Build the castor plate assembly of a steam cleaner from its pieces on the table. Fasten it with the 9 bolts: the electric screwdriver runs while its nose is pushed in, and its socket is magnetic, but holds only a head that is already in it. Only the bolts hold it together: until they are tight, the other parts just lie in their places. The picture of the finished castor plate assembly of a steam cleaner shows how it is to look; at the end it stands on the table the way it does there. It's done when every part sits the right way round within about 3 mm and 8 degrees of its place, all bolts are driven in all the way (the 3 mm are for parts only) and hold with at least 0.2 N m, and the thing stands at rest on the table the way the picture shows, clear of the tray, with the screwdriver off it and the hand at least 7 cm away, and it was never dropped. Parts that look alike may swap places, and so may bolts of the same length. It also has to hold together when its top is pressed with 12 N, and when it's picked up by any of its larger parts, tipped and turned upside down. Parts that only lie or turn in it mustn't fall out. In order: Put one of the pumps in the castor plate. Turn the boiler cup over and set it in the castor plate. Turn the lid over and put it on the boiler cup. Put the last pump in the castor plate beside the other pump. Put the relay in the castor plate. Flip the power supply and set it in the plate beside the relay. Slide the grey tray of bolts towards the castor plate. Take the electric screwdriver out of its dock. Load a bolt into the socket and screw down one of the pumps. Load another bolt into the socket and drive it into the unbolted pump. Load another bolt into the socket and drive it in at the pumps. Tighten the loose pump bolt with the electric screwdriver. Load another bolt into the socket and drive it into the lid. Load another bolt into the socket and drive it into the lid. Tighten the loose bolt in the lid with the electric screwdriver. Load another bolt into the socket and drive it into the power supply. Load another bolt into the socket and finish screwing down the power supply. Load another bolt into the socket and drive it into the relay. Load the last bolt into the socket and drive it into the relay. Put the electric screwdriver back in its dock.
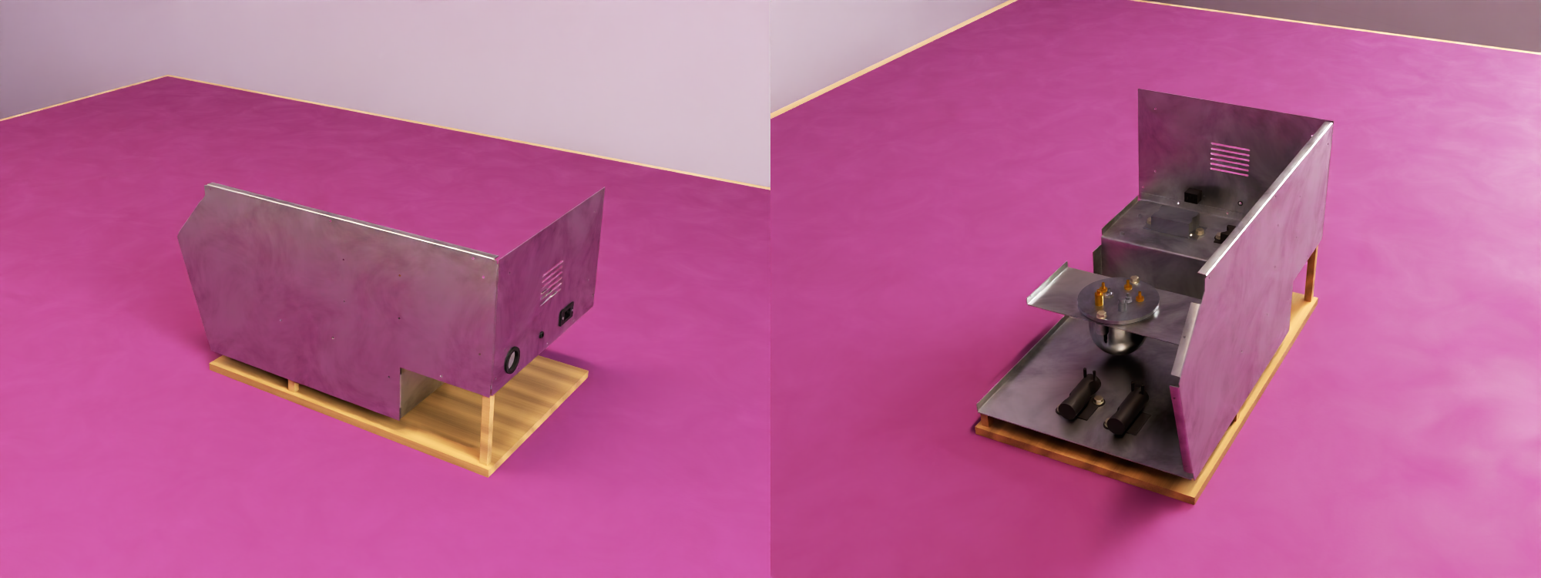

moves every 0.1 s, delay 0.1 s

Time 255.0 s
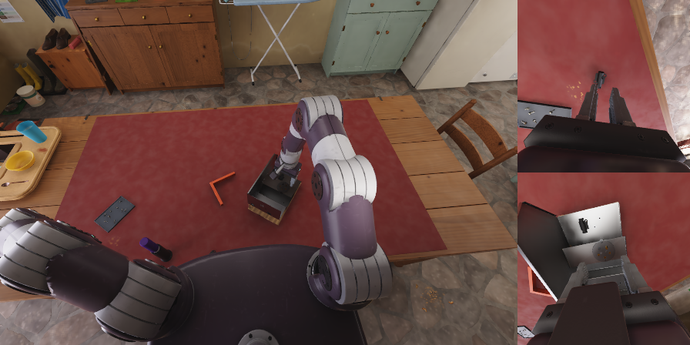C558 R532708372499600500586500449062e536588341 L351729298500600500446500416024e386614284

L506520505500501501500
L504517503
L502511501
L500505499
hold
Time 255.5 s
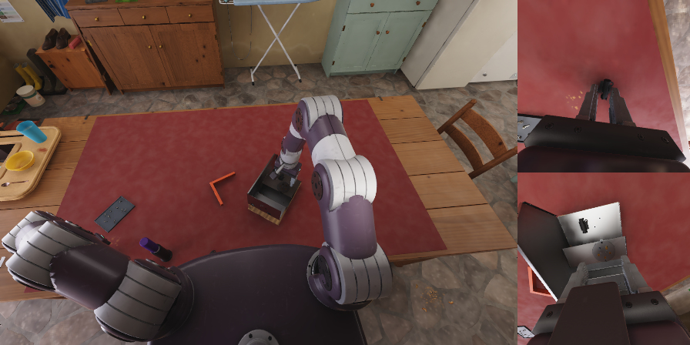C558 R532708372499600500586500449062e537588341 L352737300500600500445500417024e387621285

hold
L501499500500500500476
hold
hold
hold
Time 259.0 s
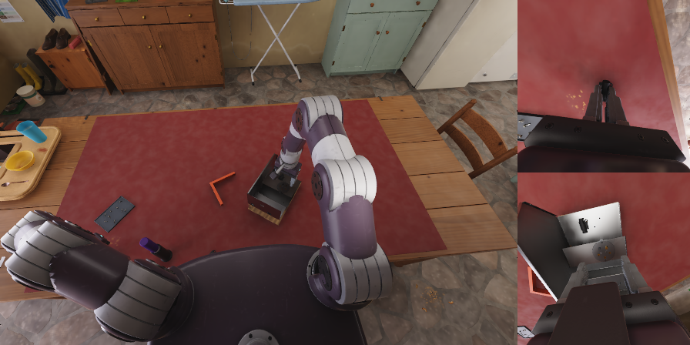C558 R532708372499600500586500449062e537588341 L352734300500600500445500417012e387616285

L501460498
L502455498
L502453498
L502455499
L500459499
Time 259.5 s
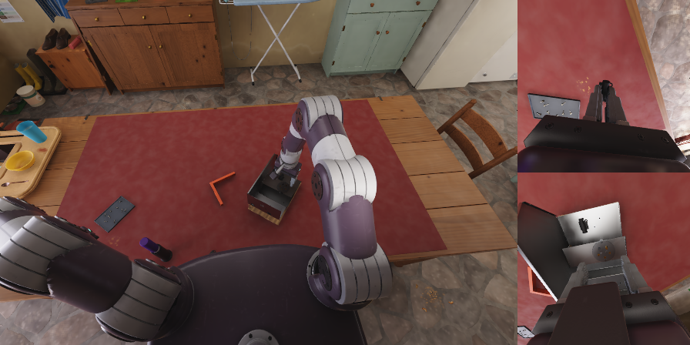C558 R532708372499600500586500449062e536588341 L352713300499600500445500417012e389596284

L500467499
L500477498
L501486498
L501493499
hold
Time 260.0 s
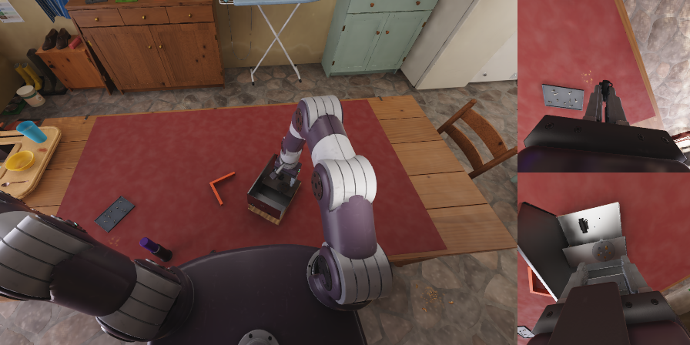C558 R532708372499600500586500449062e536588341 L352701300500600500445500417012e391588283

hold
hold
hold
B500498499
B500491495
L501498499 B500480488
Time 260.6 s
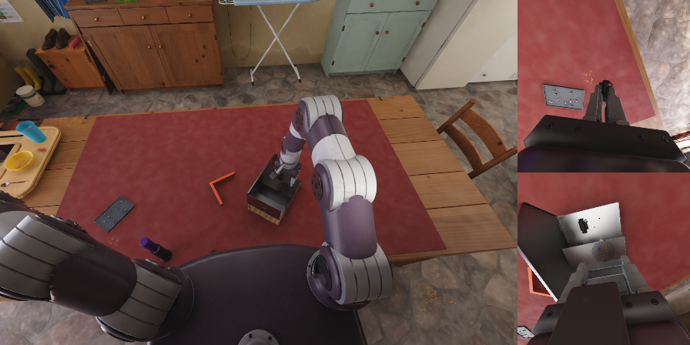C558 R532708372500600500586500449062e538588341 L353701300500600500445500417012e392588283

B500468482
B499458477
B499449471
B499442467
B499437464
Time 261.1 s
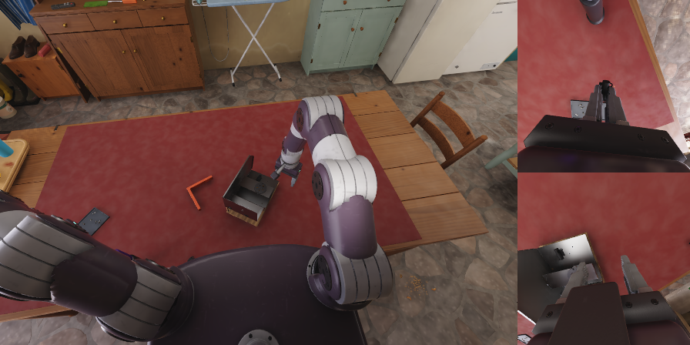C558 R532708372499600500586500449062e537588341 L352700300500600500445500417012e391587283

B498433462
B497430460
B498430460
B498431460
L501499499 B498434462
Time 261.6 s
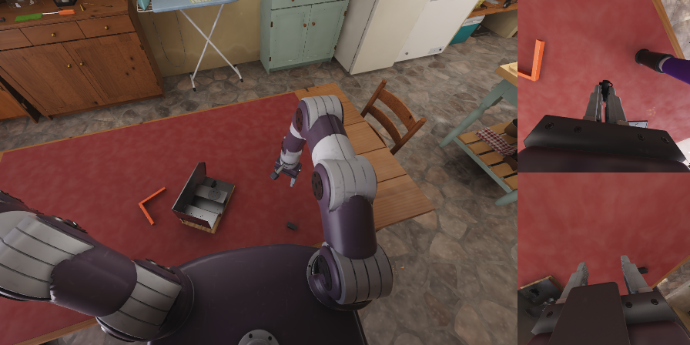C558 R531708371499600500586501449062e536588341 L351700299500600500445500417012e390587282

B498438465
L500499499501500500500 B499446469
B499454473
B499463478
B500473484
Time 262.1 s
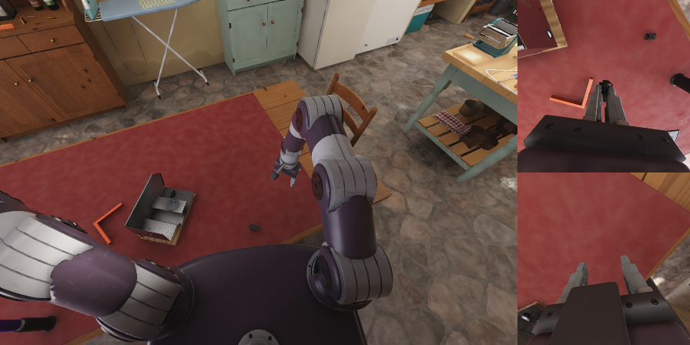C558 R531708371499600500586501449062e535588341 L351700299500600500445500416012e389587282

B500485491
hold
hold
hold
hold
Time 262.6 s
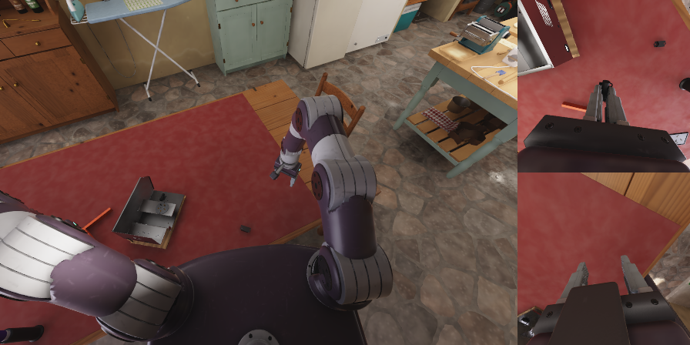C558 R532708372500600500586500449062e537588341 L352701300500600500445500417012e391588283

L502498499
hold
hold
hold
hold
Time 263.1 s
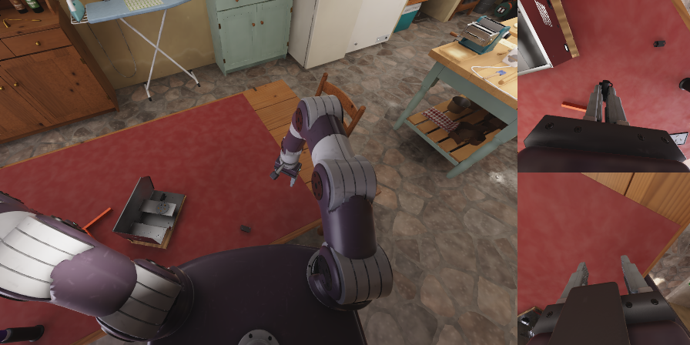C558 R532708372499600500586500449062e536588341 L352700300500600500445500417012e390588282

hold
hold
hold
L501497499
L502494500500499500500
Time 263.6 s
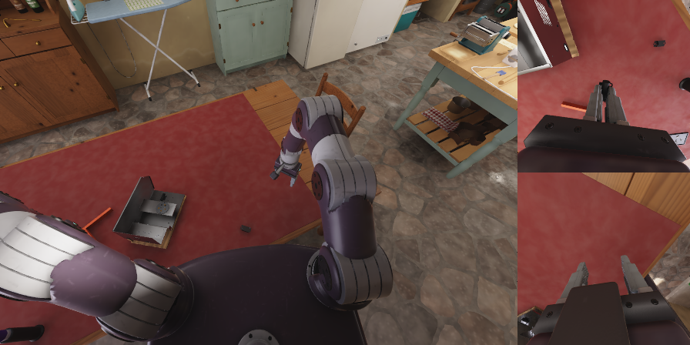C558 R532708372499600500586500449062e536588341 L352700300500600500445500417012e390587282

L505490503500496500500
L509487508500491500500
L515486515500484500500
L522489522500478499500
L526494528500472499500
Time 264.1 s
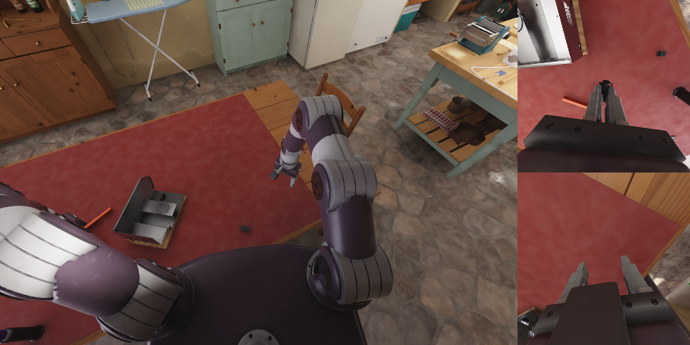C558 R532708372499600500586500449062e536588341 L357695306500600500464500407012e395582286

L528498532500469500500
L529500534501467500500
L530500535501466500500
L530500535501466499500
L531501535501466499500
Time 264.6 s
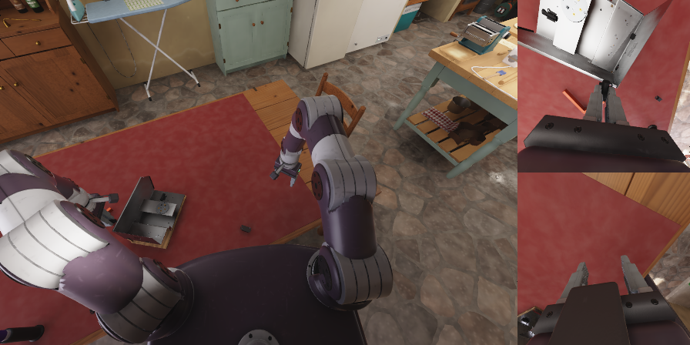C558 R532708372499600500586500449062e536588341 L372695324500600499523499403012e403581297

L531501534501467500500
L531501535500466500500
L530501536500466500500
L530502537501466500500
L531502536501467500500
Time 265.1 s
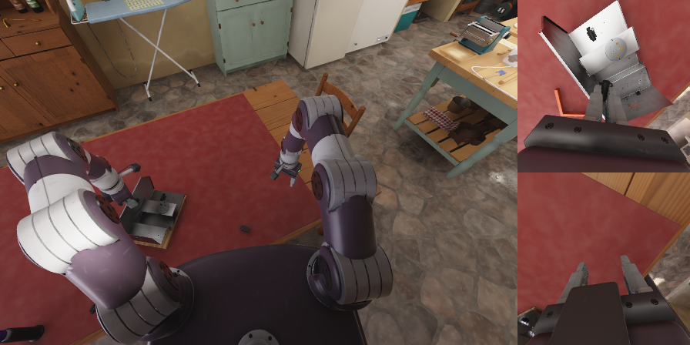C558 R532708372499600500586500449062e536588341 L387696342500600499575499434012e413584309

L531501535501467500500
L529501532501469499500
L525500527501473500500
L519500519501480500500
L513500512501487500500
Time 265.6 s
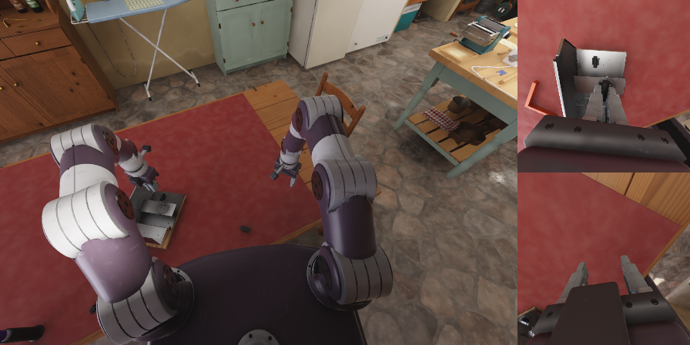C558 R531708371499600500586500449062e536588341 L401697357500600499598500478012e421587317

L507500506501493500500
L503499502
hold
hold
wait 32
L500501499
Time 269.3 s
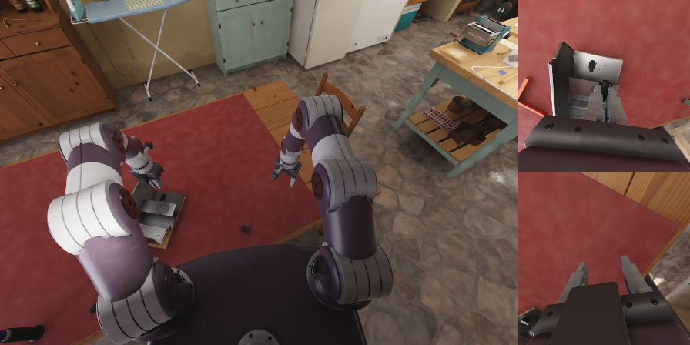C558 R531708371499600500586500449062e536588341 L402697359500600500599500484012e422588318

L499506499
L498514500
L497527500
L497537500
L498541498
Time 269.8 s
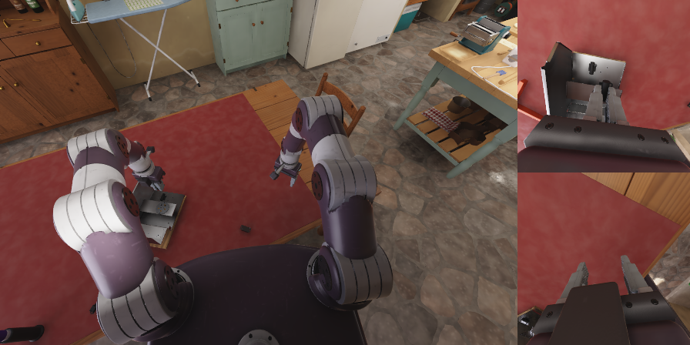C558 R531708371499600500586501449062e536588341 L401708360501600499599499484012e421597320

L499539498501500500500
L500533498
L501525498
L501515499
L501506499
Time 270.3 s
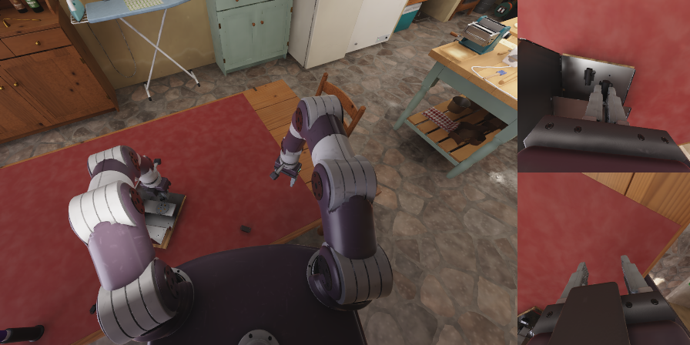C558 R532708371499600500586500449062e536588341 L401724359501600500599499484012e420611321

hold
L501499499
L501499499
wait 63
L501500499
L500502500
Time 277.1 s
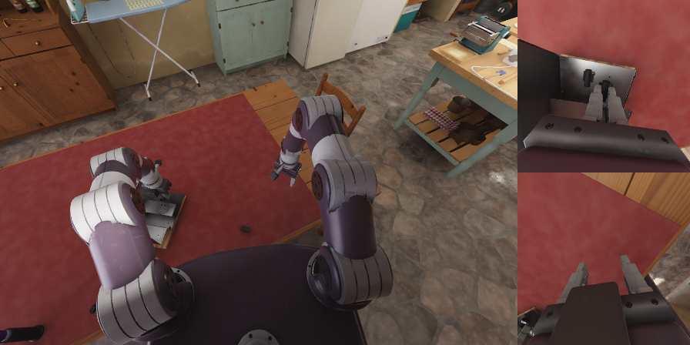C558 R531708371499600500586500449062e536588341 L401725359501600500599499484012e420612321

L500505500
L500508500
L500511500
L501512500
L501511500
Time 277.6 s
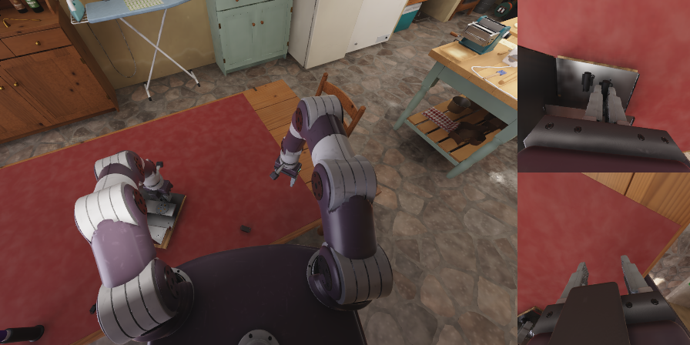C558 R532708371499600500586500449062e536588341 L401730360501600499599499484012e419617321

L500508500
L500505500
L500503499
L500502499
hold
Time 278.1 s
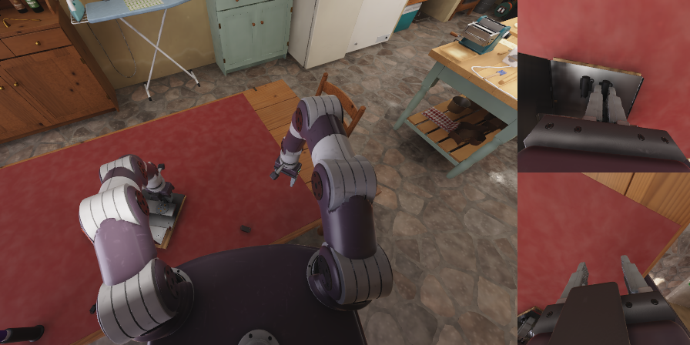C558 R531708371499600500586500449062e536588341 L401733360501600500599499484012e419620321

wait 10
L502498499
hold
L502499499
hold
hold
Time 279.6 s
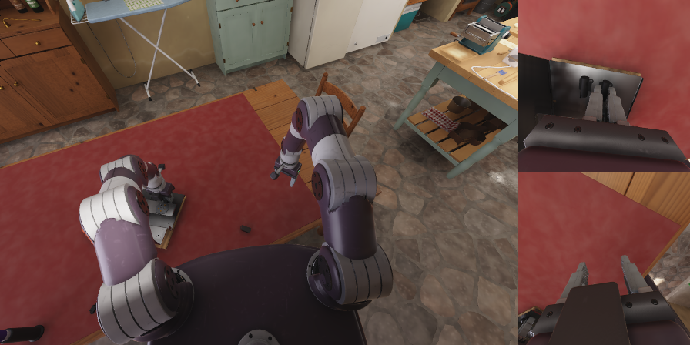C558 R531708371499600500586500449062e536588341 L401733360501600500599499484012e420620322

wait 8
L500499499500500500509
hold
L501499499500500500514
L501498499500500500509
hold
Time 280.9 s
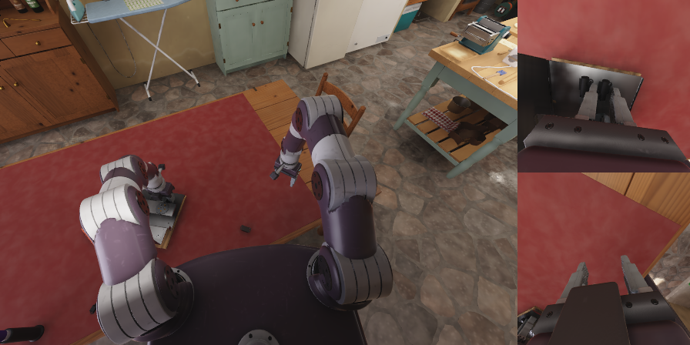C558 R532708371499600500586500449062e536588341 L401733360501600500599499484021e420620322

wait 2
L500498499
L500494499
L500485499
L500476499
L500468500
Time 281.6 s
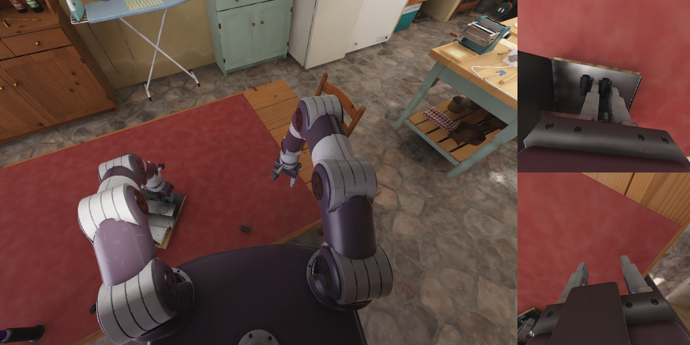C558 R532708371499600500586500449062e536588341 L401729360501600500599499484021e420615321

L501463499
L501460499
L502463499
L501471500
L501481500
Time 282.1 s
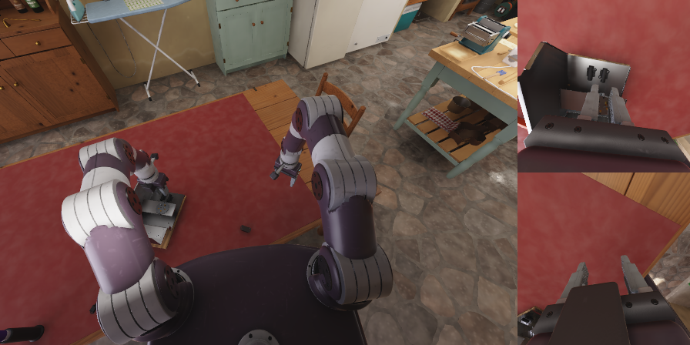C558 R531708371499600500586500449062e536588341 L401711360500600500599500484021e420599320

L501490500
hold
hold
L500499499
L500499499
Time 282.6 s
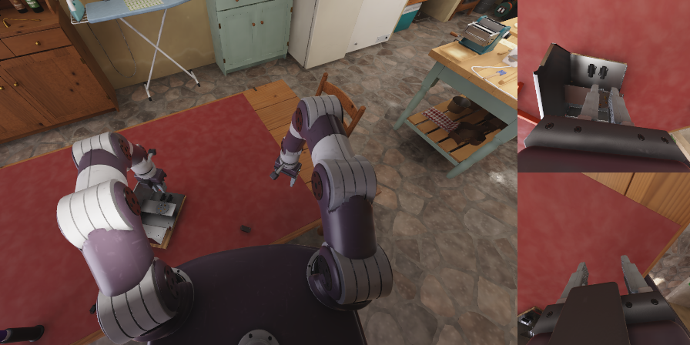C558 R531708371499600500586500449062e536588341 L401708360501600500599499484021e421597320

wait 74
L501496499
L501491498
L501483497
L500476496
L497472491500502500519
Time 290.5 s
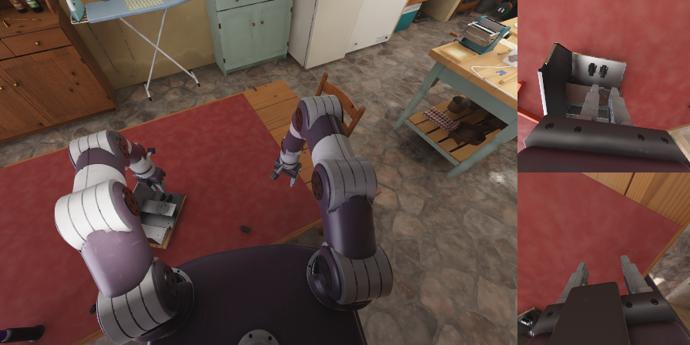C558 R532708371499600500586500449062e536588341 L401703360501600500599499484021e421591318

L493473481500504500500
L488479469499505500500
L484489459499506500500
L482496452499507500500
L481498450500508500500
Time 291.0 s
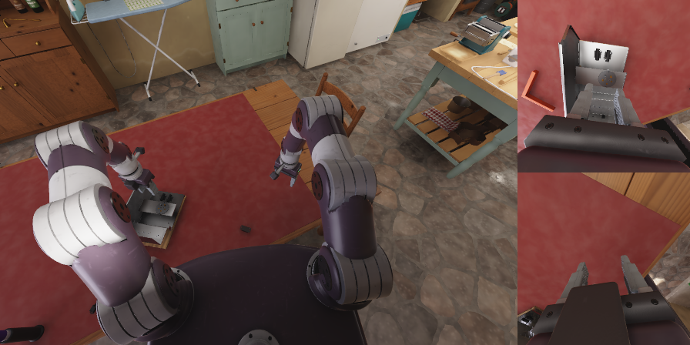C558 R531708371499600500586500449062e536588341 L395694346500600500597500476040e417580309

L480498450500509500500
L479498449499509500500
L478498448499508500500
L478499447499508500500
L478500448499509500500
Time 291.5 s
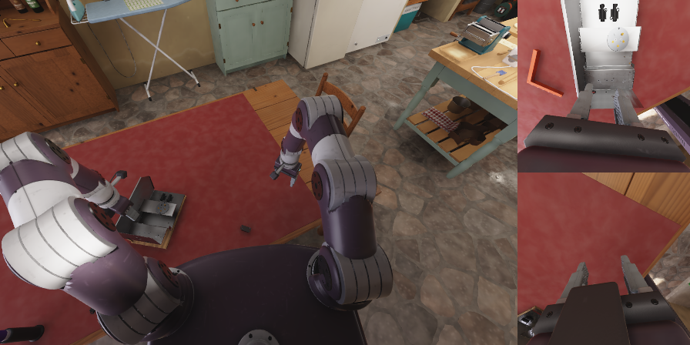C558 R531708372499600500586500449062e536588341 L384693320501600501592499462040e408574295

L478500448499509501500
L478500447499508501500
L479500447499508500500
L480499449499508500500
L480499451499509501500
